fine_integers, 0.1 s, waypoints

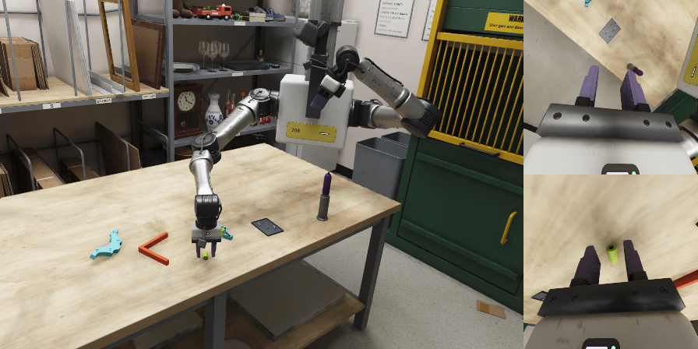R 667 -282 40, -1 0 -100, 35 -94 0, 38. L 422 24 520, -8 -41 -91, -99 16 1, 36. Base. Camera 1808 55 834, -91 -13 -39, -17 98 7
66724,-28210,3997,-30898,-5535,116,3779,42249,2416,51961,18033,-21128,3870,3582,0,0,0

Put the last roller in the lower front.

66676,-28102,2159,-30885,-5620,19,3779,42241,2453,51947,17977,-21153,3846,3582,9,4,4
